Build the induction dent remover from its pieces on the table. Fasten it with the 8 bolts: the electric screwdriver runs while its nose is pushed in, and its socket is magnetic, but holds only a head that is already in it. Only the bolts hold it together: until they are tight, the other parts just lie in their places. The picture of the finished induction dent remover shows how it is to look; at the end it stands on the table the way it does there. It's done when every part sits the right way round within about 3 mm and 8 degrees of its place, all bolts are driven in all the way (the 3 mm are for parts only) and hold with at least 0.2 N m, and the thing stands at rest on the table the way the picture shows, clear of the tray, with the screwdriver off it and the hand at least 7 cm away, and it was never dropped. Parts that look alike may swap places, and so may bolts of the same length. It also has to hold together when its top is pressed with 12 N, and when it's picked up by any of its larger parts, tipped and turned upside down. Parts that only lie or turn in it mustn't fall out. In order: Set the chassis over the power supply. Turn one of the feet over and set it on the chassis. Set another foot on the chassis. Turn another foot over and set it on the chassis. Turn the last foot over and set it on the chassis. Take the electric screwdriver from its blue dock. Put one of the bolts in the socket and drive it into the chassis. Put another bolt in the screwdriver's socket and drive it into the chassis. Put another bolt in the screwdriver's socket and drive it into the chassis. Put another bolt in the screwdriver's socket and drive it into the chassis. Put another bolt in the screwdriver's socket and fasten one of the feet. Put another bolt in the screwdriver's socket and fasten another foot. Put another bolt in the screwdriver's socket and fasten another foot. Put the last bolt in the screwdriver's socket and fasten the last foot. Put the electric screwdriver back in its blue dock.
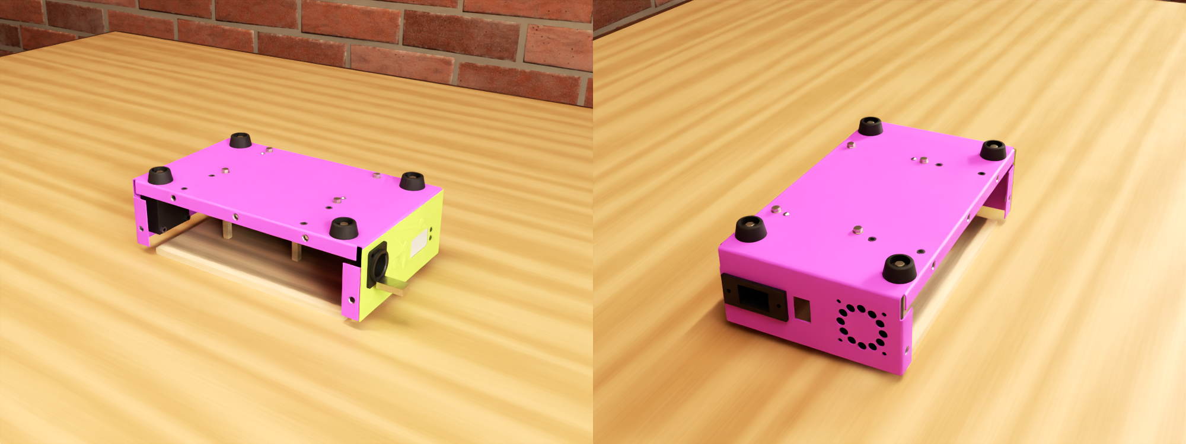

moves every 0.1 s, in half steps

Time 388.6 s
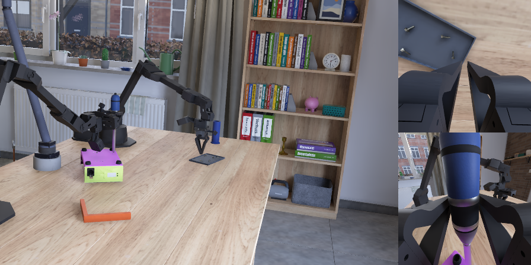C513 R430580673551492585586501449034 L511624706500600500476500403008

L526516520
L512518514
L507514511
L506508507
R495516505497498503500 L506502507
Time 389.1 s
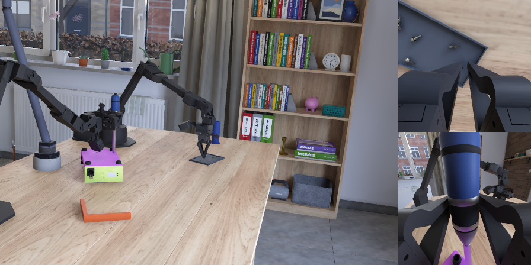C513 R430580673551492585586501449034 L514629709503600501476501403008

hold
hold
R495514503
hold
hold
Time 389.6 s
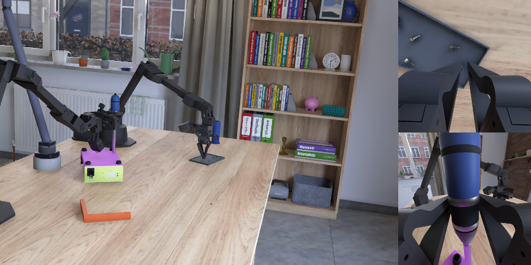C513 R430580673551492586586500449034 L514630709503600501476502403008

hold
hold
hold
hold
hold
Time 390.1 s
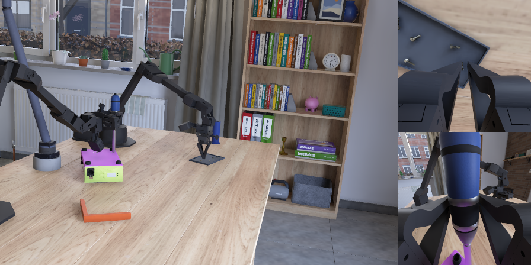C513 R430580673551492586586500449034 L514630710503600501476502403008

hold
hold
hold
hold
hold
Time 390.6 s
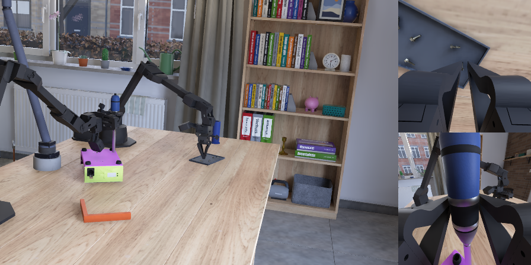C513 R430581673551492586586500449034 L514630710503600501476502403008

R495512503
hold
hold
hold
hold
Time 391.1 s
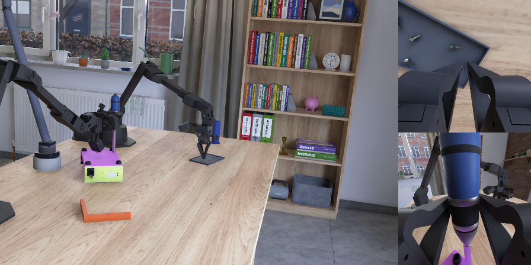C513 R430581673551493586586500449034 L514630710503600501476502403008

hold
hold
hold
hold
hold
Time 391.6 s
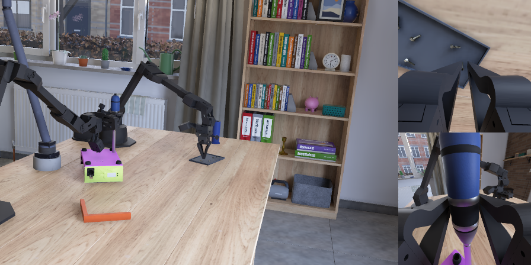C513 R430581673551493586586500449034 L514630710503600501476502403008

hold
hold
hold
hold
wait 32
R495504503 L506490500
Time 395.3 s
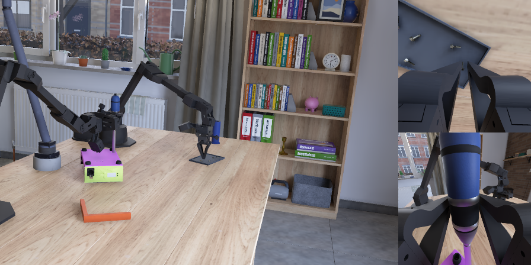C513 R430581673551493586586500449034 L514630710502600501476502403008

R495492503502498500500 L507496502
R497478503506498499500 L507500504
R497464503507498496500 L508504506
R499454502511500495500 L508504508
L508502506
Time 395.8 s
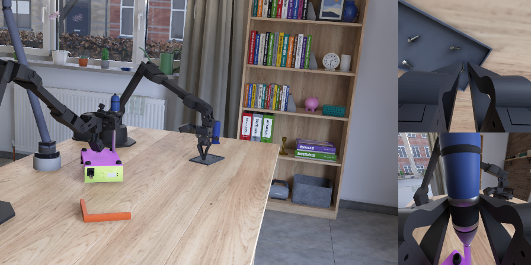C513 R430581673551492586586500449034 L514632710503600501476502403008

R497462503508500498500 L505500505
R497480505504498499500 L505498503
R495496505500498500500 L505498503
R497514503495498503500
R497524503493500506500
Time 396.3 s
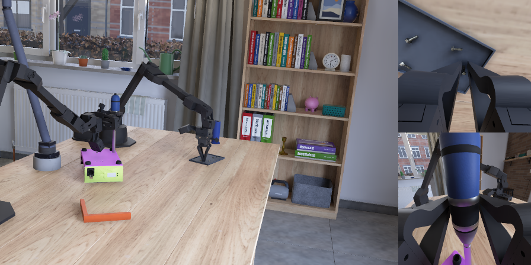C513 R430580673551492586586500449034 L514633710503600501476501403008

R497526503
hold
hold
hold
hold
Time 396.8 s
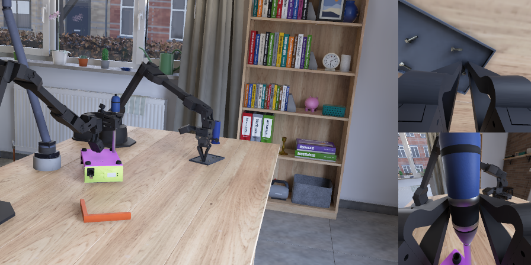C513 R430581673551493586586501449034 L514633710503600501476502403008

R495520503
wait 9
L507490502500502498492
hold
hold
hold
hold
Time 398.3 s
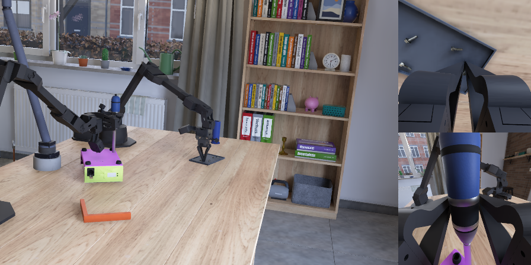C513 R430581673551493586586501449034 L514633711503600501476502403002

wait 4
L512472499497498495500
L516450496496498491500
L517434496
L519422495
L519420495493498489500
L517428496
